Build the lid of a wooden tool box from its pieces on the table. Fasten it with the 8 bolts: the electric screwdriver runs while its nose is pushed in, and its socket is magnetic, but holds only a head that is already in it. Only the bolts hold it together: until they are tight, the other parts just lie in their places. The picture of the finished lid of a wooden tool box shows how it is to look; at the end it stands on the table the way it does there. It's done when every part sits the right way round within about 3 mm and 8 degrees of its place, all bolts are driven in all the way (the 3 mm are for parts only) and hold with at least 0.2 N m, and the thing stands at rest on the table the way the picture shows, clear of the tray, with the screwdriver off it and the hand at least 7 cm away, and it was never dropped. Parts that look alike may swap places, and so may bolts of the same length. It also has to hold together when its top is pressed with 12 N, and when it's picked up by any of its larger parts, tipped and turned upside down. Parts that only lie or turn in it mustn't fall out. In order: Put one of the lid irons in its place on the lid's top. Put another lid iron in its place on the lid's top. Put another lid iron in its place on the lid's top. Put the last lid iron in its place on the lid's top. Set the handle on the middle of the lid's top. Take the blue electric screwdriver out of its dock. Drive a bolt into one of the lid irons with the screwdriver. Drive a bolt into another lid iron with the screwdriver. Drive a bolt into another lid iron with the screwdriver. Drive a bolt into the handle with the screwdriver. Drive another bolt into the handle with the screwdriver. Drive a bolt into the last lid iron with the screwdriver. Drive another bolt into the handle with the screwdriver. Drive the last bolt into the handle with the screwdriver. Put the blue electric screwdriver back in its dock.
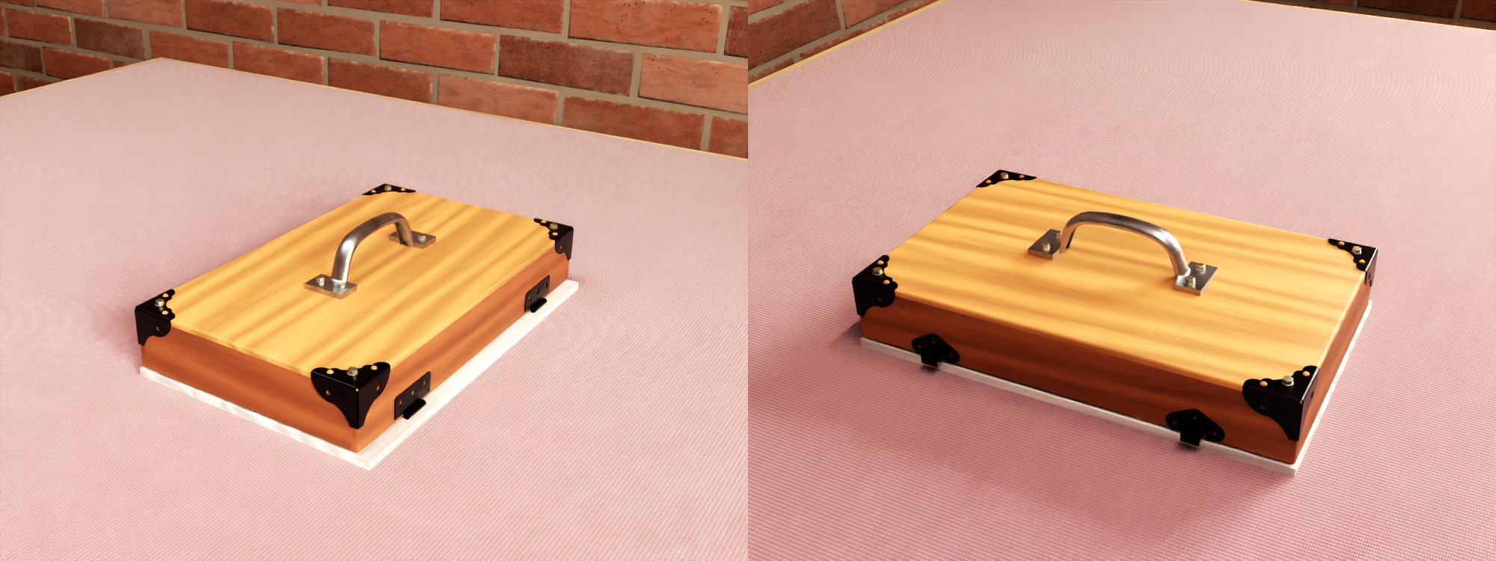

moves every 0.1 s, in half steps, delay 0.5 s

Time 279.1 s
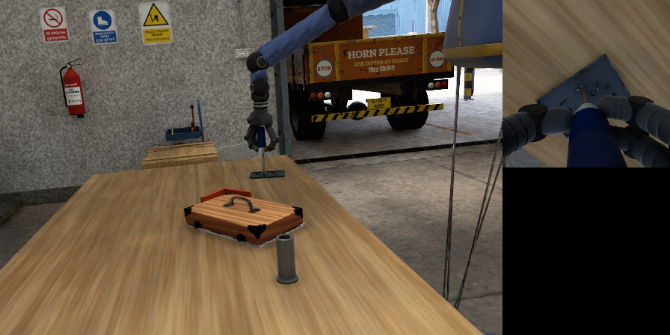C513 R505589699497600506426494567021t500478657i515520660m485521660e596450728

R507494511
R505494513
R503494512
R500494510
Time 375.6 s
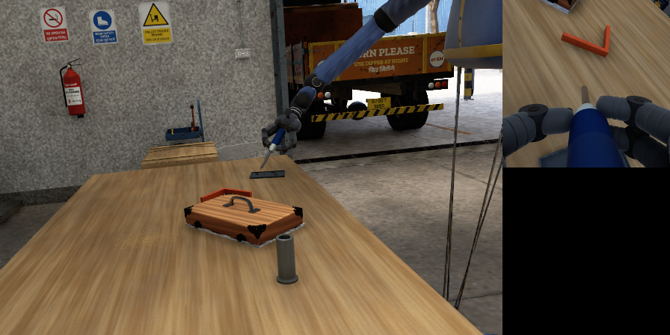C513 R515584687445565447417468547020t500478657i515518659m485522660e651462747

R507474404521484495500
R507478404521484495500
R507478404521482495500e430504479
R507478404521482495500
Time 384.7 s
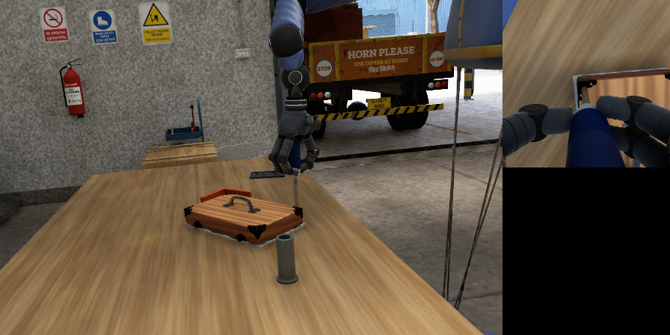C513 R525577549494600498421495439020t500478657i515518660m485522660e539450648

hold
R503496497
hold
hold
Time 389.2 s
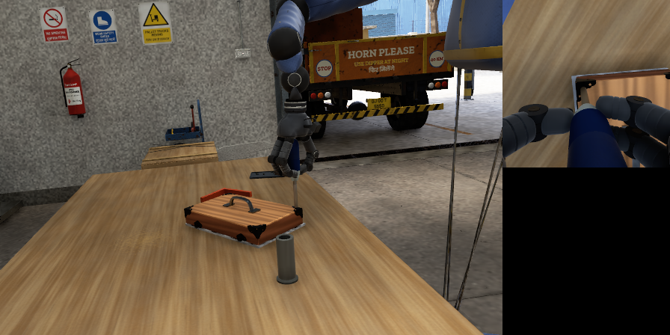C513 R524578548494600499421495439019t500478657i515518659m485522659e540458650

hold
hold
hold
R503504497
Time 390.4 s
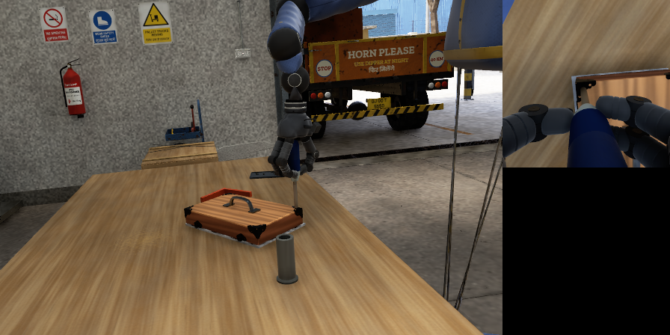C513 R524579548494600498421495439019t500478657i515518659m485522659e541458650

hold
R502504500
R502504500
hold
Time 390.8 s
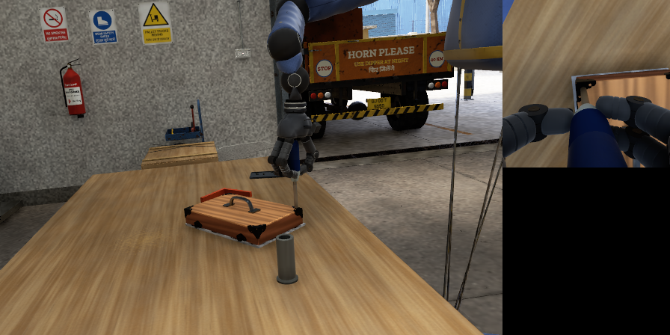C513 R524579548494600498421495439019t500478657i515518659m485522659e541458650

hold
R501504498
hold
hold
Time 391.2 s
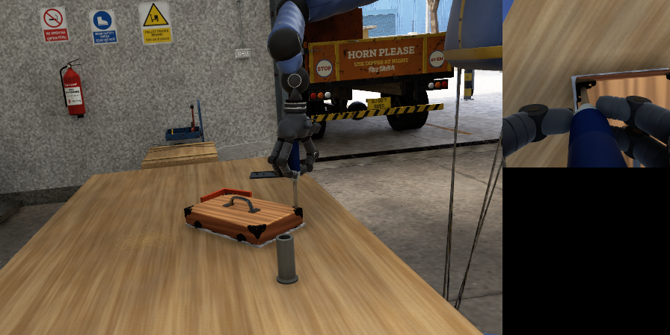C513 R524579548494600499421495439019t500478657i515518659m485522659e541458650

hold
R503504497
hold
hold
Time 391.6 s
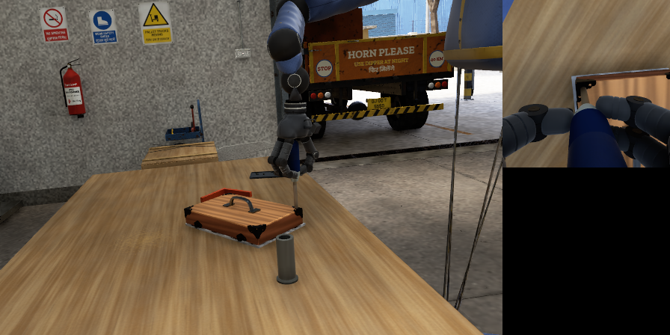C513 R524579548494600498421495439019t500478657i515518659m485522659e541458650

hold
hold
hold
Rt500514494
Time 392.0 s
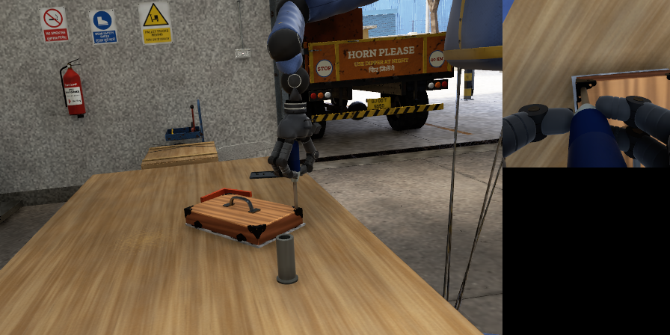C513 R524579548495600498421495438019t500478657i515518659m485522659e541458650

hold
hold
hold
hold
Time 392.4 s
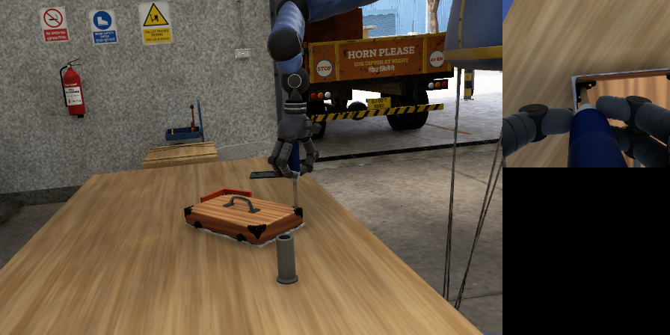C513 R524579548494600499421495439019t500478657i515518659m485522659e541458650

hold
hold
hold
hold
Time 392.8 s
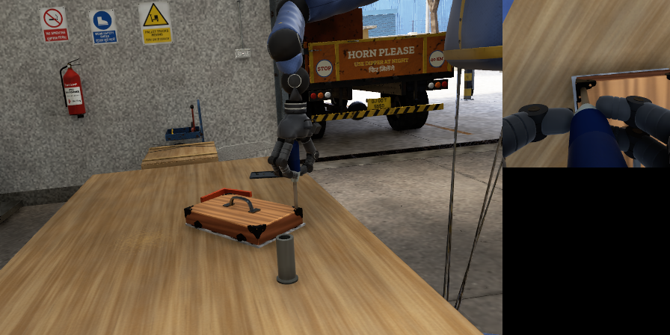C513 R524579548494600499421495439019t500478657i515518659m485522659e541458650

R502500500
R502498500
R502494500
R505494503495500503500
R511496512485500508500
R515498521476500514500i500490495m500484492e542520601
R517500527469500517500
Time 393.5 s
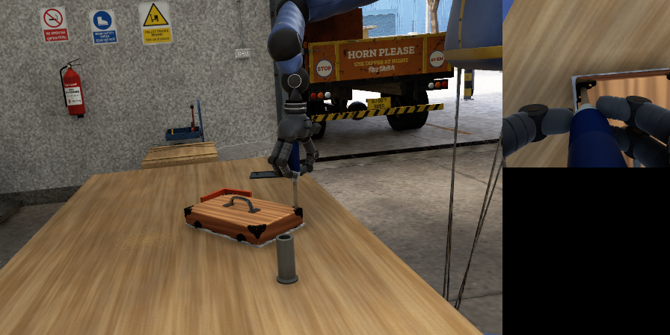C513 R524579548494600499421495439019t500478657i515518659m485522659e541458650

R517504529467500518500
R518506527467500518500e588546632
R516504523471500515500
R510498516480500511500
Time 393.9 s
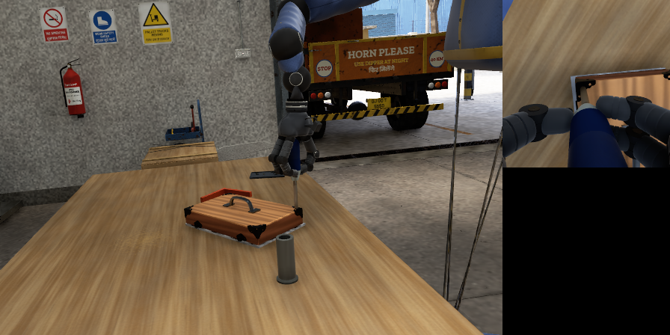C513 R525578550492600494421490439020t500478657i515518659m485522660e543459656

R508490508489500507500t500514493
R505478503
R504476501
R502474500
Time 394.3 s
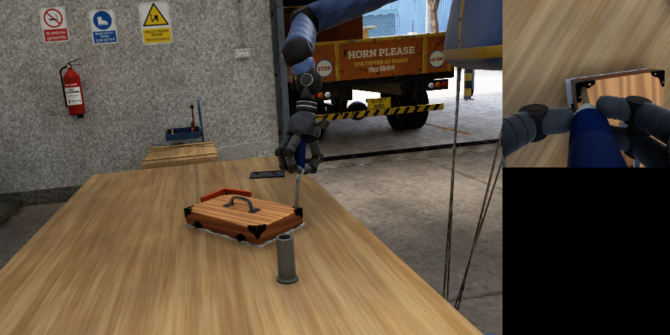C513 R528579555480594472424467444019t500478657i515518659m485522660e557466682

R502480500
R502488500
hold
hold
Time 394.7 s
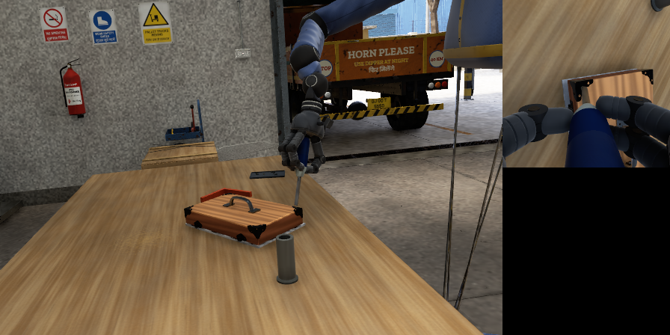C513 R529578558475590464426458447020t500478658i515518659m485522660e565469693

hold
hold
hold
hold
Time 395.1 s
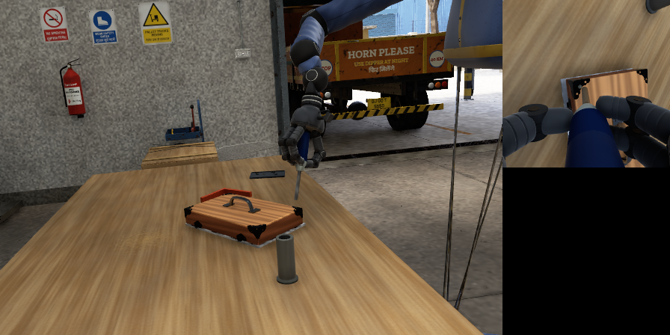C513 R529574558475590463426458447020t500478658i515518659m485522660e565467694

hold
hold
hold
hold
hold
hold
Rt500515492
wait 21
Rm500485493
hold
hold
hold
hold
hold
hold
hold
hold
hold
R501494504
R501490512500502500500e508490515
R501486531500504498500
R500482553501508494500
R499480576502516491500e537470553
R496478597503524487500
R493478612503528485500e550462566
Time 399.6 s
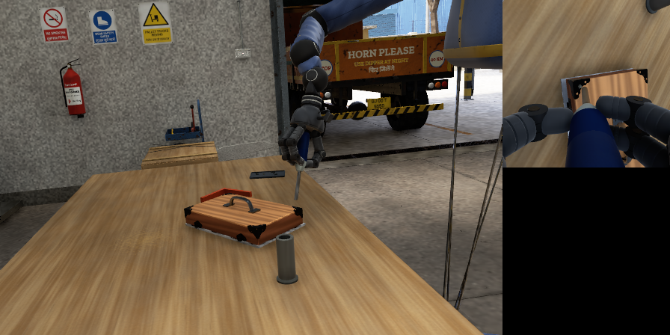C513 R529574558475590463426458447020t500478658i515518659m485522660e565467694

R493484619505532485500
R493486619504534483500e553468560
R492488617504534483500
R493492619507536484500e552470547
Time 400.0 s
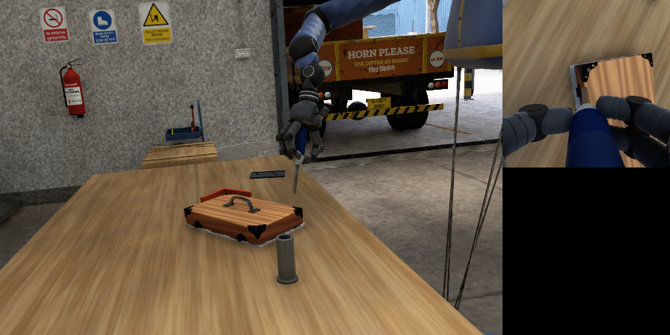C513 R529572570476591465421461453020t500478658i515518659m485522660e571463702

R493494619507536486500
R493494619507534486500e549474542
R493498621507536486500
R491496621507536488500e547480534
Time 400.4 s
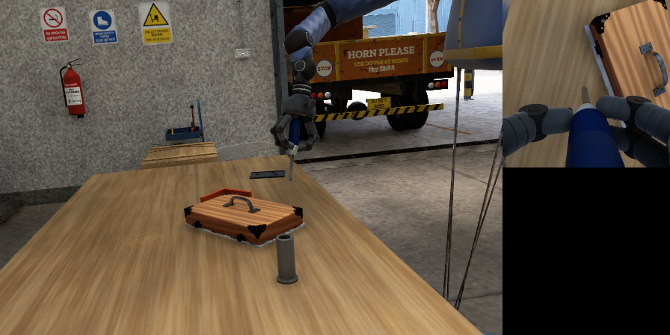C513 R527569595479594472408471472020t500478658i515518659m485522660e582456716

R495500620508536490500
R497502620508536490500e541484527
R496504616508536490500
R492504617508536492500
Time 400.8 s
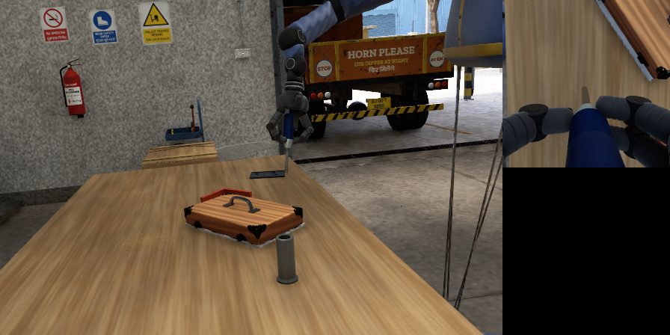C513 R526568621484597480402482496020t500478658i515518659m485522660e593450725

R490506617508536492500e526492515
R492512617510536491500
R494516616511536493500
R497524610511534495500e516504509
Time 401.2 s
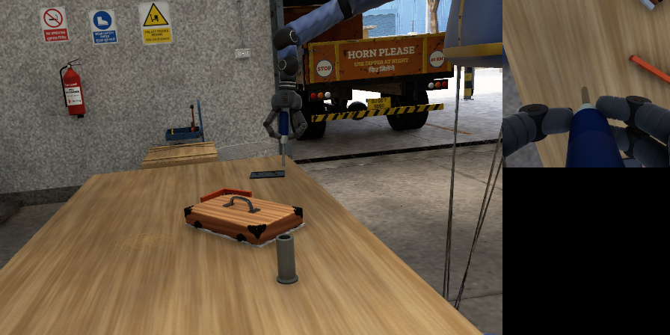C513 R524569648487598488403490522019t500478658i515518659m485522660e603447733

R496528599510530498500
R497528583508522498500
R498526564506516499500
R499520541504510499500
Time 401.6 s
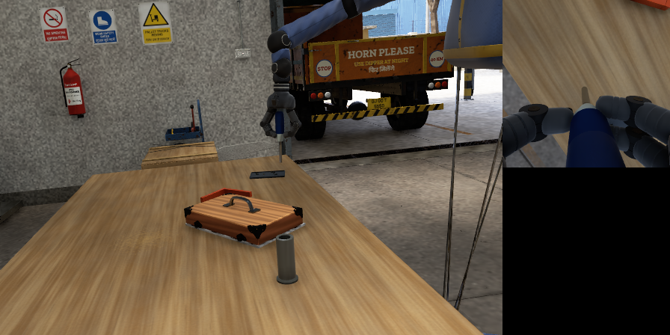C513 R522572674492600496412495547019t500478658i515518659m485522660e609445736

R501514522e495506495
R500506508
R500498502502500501500
hold
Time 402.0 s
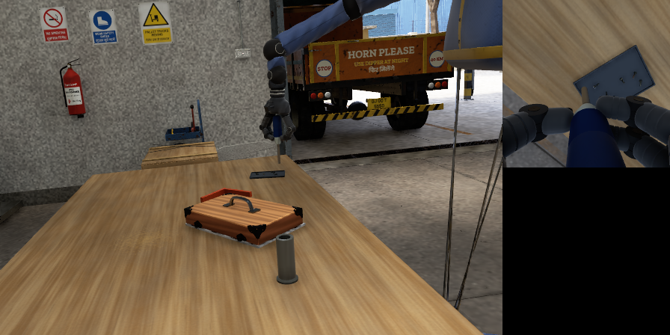C513 R521579697495600503424494565019t500478658i515518659m485522660e613447738

R501494498
hold
hold
hold
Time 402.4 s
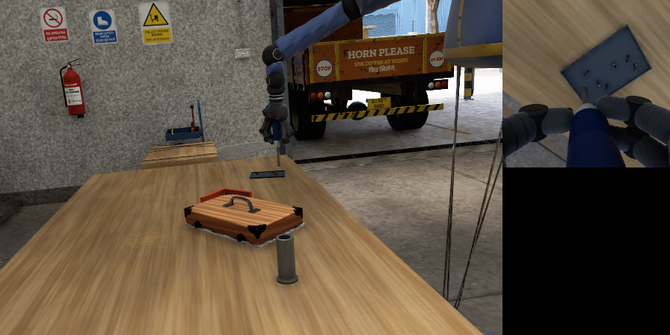C513 R520583703496600504427494569019t500478658i515518659m485522660e613448737

hold
hold
hold
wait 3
Ri500491496
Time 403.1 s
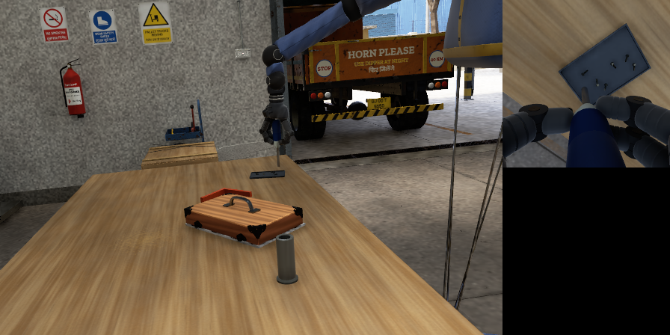C513 R521583703496600505427493569019t500478658i515518659m485522660e613448737

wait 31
R501496496
R495500489t500515491
R492506481
R485512473
R485516469
R485516473
R490514482
R498512490
R506508501
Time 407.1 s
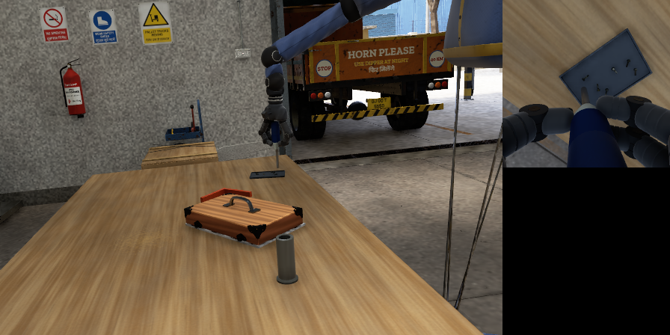C513 R519585701496600505428494569019t500478657i515518659m485522660e611449736

R508502508
R507496511
R505494513e503496503
R503494514
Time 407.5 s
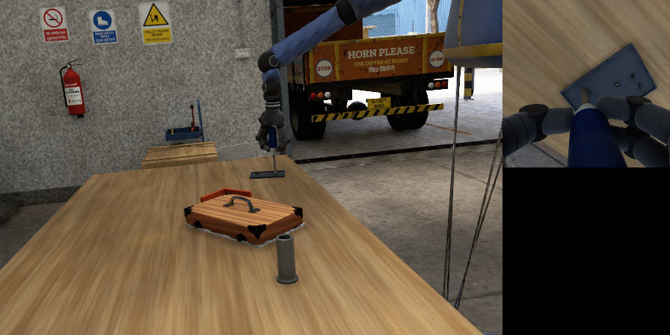C513 R516590696496600505427494569019t500478657i515518659m485522660e606452733

R500496510
R500494508
R503490503
R503486503
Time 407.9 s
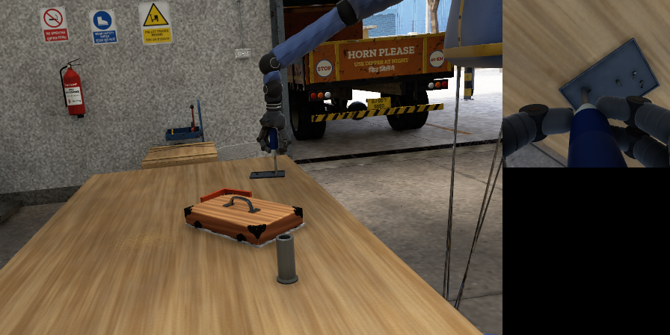C513 R517591698496600505427494569019t500478657i515518659m485522660e607453734

R503482505
R506480509
R506482515
R504486516t500514492
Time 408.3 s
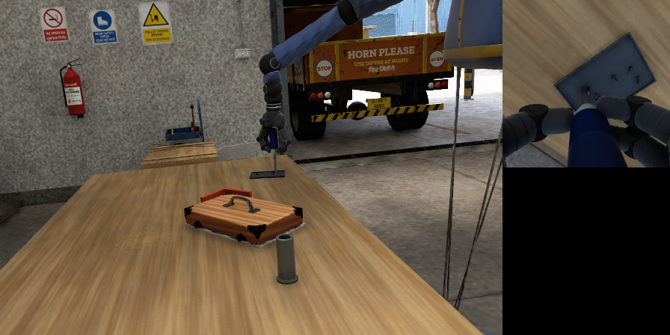C513 R517591701496600505427494569019t500478657i515518659m485522660e607452734

R504492507
R502494500
hold
hold
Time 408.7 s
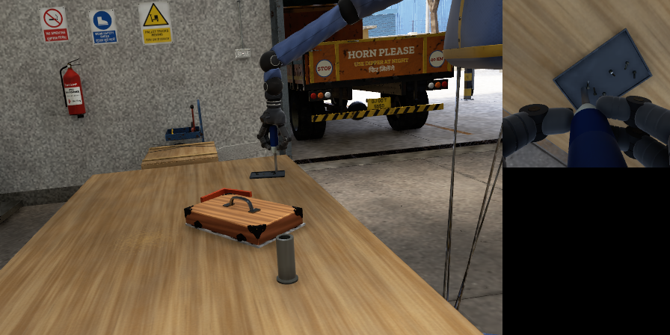C513 R518588703496600505427493569019t500478657i515518659m485522660e609451735

hold
hold
hold
hold
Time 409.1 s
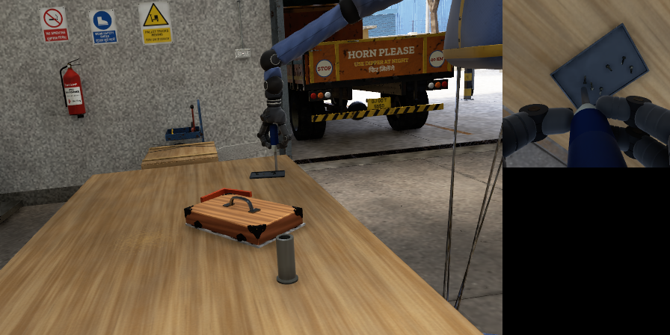C513 R518588705496600505427494569019t500478657i515518659m485522660e610450736

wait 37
R497498495
R492502492
R491504490
R494504493i500490495
R499502496
R501500498
R501498496
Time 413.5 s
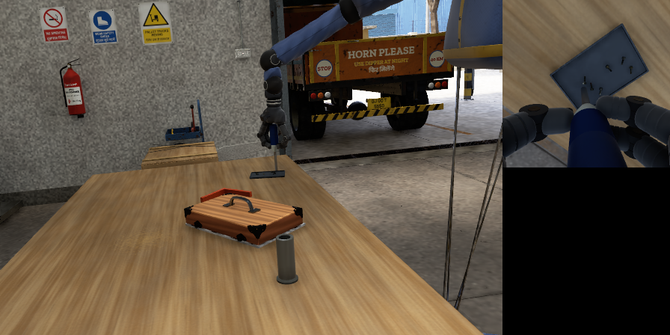C513 R517588705496600505427493569019t500478657i515518659m485522660e610451736

R497496497
R488496494
R482496492e477502489
R477496491
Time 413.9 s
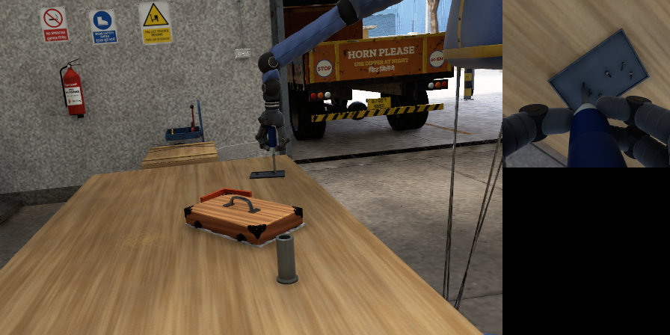C513 R516590704496600505427494569019t500478657i515518659m485522660e608452735

R478496493
R478496493t500514493
R478494493
R477494491
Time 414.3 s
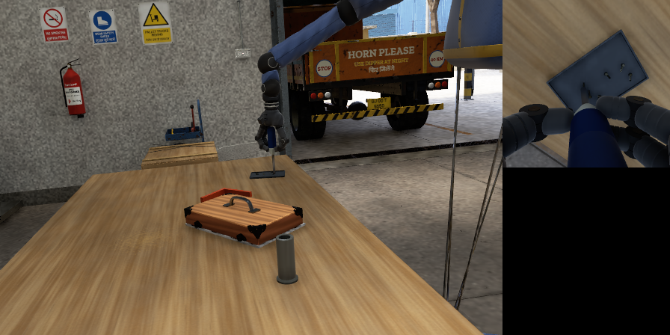C513 R515590703496600505427494569019t500478657i515518659m485522660e607452734

R477496491
R477496491
R477494491
R477494491
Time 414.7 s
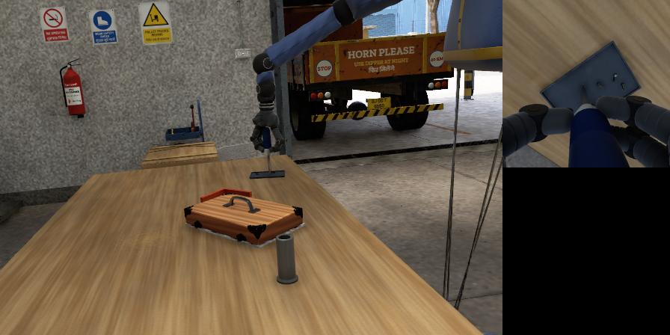C513 R509590702496600505427494569019t500478657i515518659m485522660e602452731

R478494493e475502481
R479496490
R478496493
R480496492
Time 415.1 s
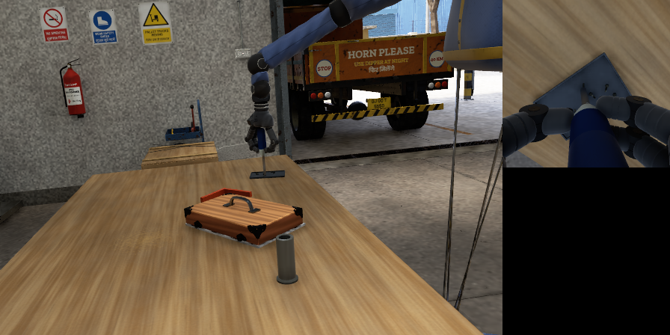C513 R504590701496600505427494569019t500478657i515518659m485522660e598453729

R477496491
R477496491
R480496492
R487494495
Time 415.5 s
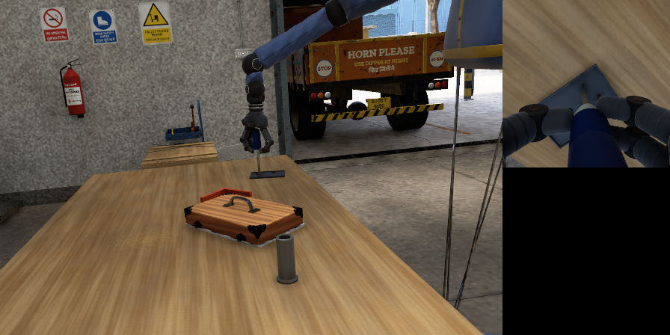C513 R499590699496600505427494569019t500478657i515518659m485522660e593453725

R493494496
R500488500
R507482503
R512480507
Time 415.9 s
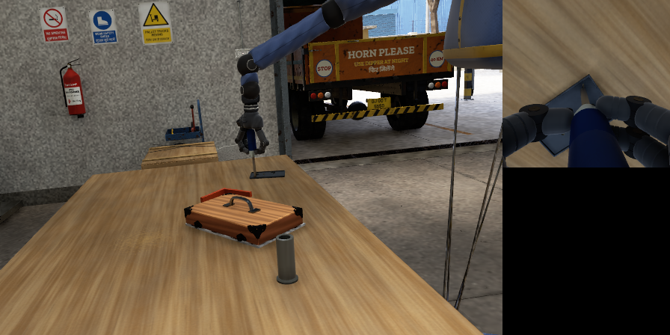C513 R494590698496600505427494569019t500478657i515518659m485522660e589454722

R514484509
R512488506
Re495498497
hold
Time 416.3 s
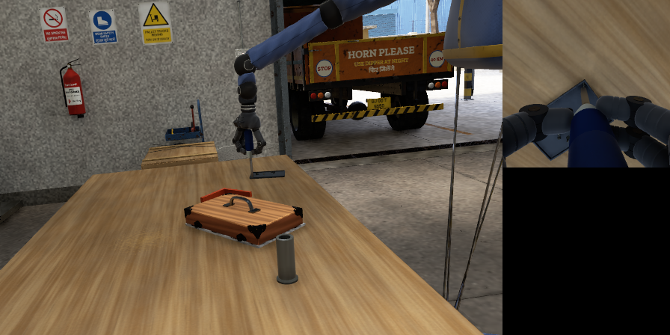C513 R491590698496600505427494568019t500478657i515518659m485522660e588454721

hold
hold
R502494500
hold
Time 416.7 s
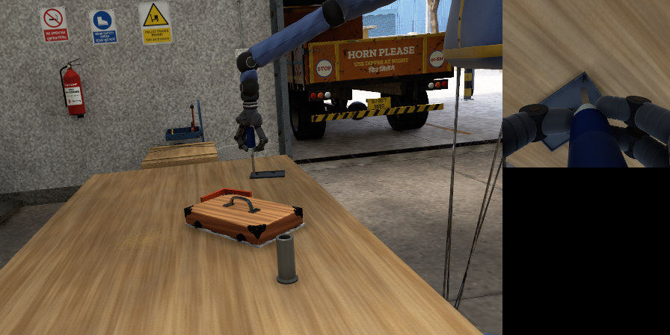C513 R494587700496600505427493568019t500478657i515518659m485522660e591453723

hold
hold
hold
hold
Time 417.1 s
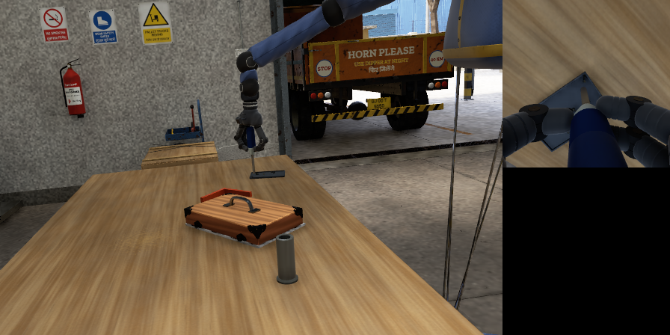C513 R494588700496600505427494569019t500478657i515518659m485522660e590452723

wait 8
Rm500484492
hold
hold
hold
R506496501497498503500
R509496504494498508500
R517496512487496515500
R523496517480494521500
R531500526474494529500
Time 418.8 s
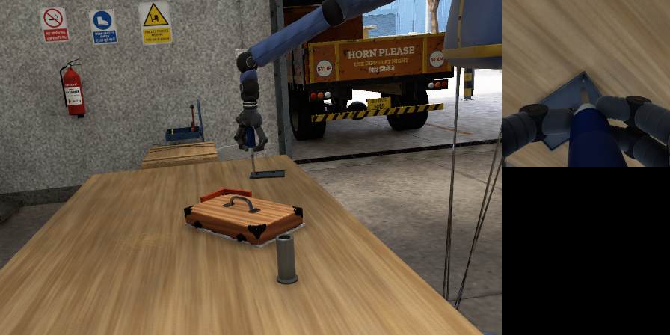C513 R493588700496600505427493569019t500478657i515518659m485522660e590452723

R533502525471492533500
R535506527469492536500
R533510525467492536500e608518539
R531514528468492538500
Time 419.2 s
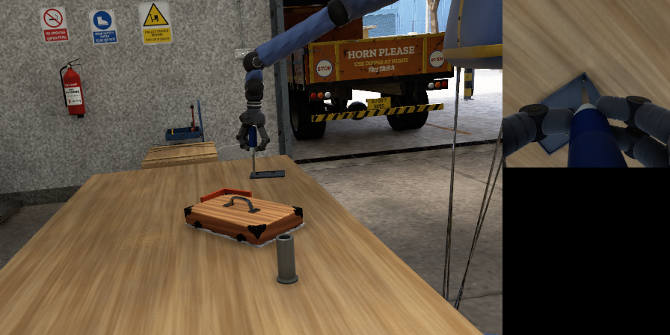C513 R495588702489599498426493567019t500478657i515518659m485522660e597453728

R529516528468492538500
R531520526468492540500
R528522524468492540500
R526526523472492537500
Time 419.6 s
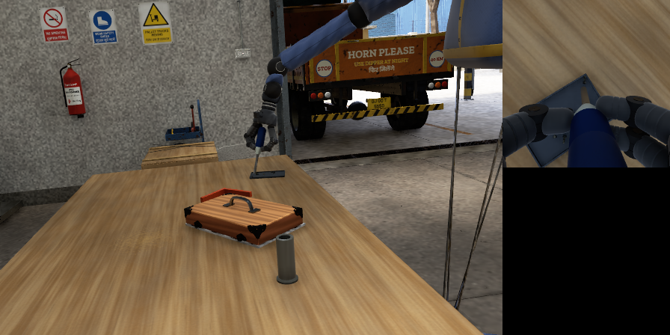C513 R501590707467592477425489565019t500478657i515518659m485522660e621455740

R521526520475494534500
R517524512480496527500
R514520509484498520500
R507512503491500512500
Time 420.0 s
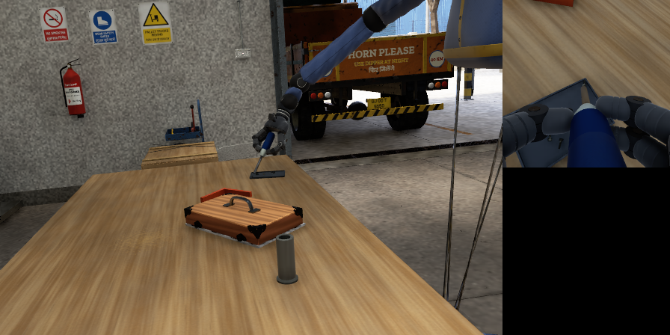C513 R506594712447572455424484563019t500478657i515518659m485522660e639461745

R506508499
hold
R503496497500500502500
Ri500491496
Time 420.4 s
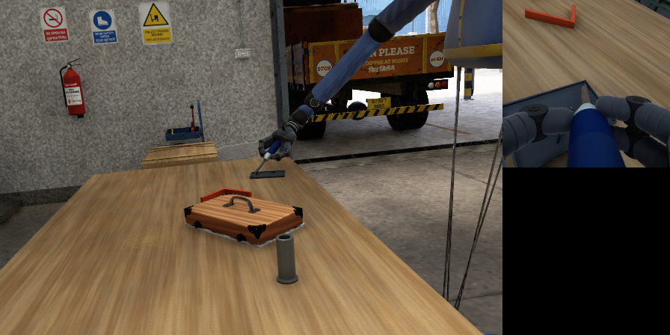C513 R509600716436551442425479563019t500478657i515518659m485522660e644472743

R502496500
hold
hold
R501494498502500500500
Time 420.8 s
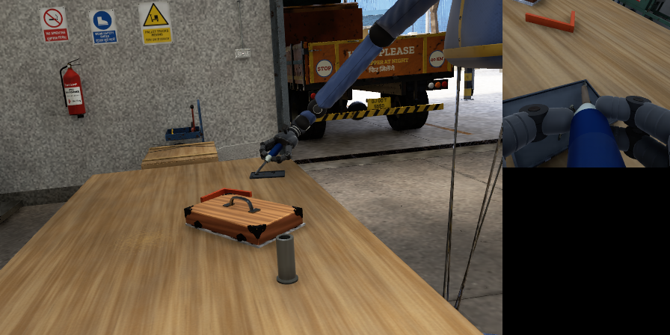C513 R510602716435547441426478564019t500478657i515518659m485522660e645477741

hold
hold
hold
hold
hold
